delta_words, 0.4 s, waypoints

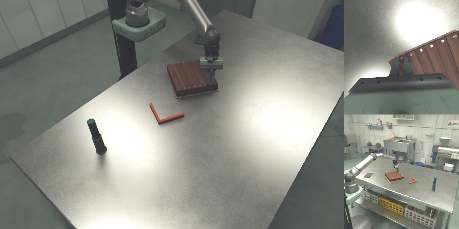R 203 868 997, 5 95 -30, -99 8 9, 11. Base. Camera 933, 0 75 66, 100 0 0

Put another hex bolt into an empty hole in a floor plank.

R right 7 up 17 away 37 tipnear 3 ccw 12 tipleft 6
